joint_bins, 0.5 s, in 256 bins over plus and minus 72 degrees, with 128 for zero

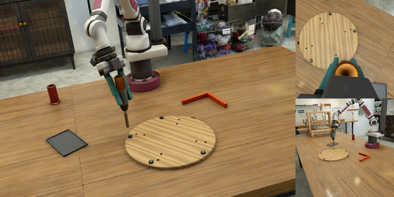R joints 29 29 99 16 50 -88, 444 -157 166, 35 19 -92, 43 -90 -2, 32. Camera 1395 -280 634, -88 19 -45, 25 96 -10

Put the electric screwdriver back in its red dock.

137 122 132 125 132 132 0
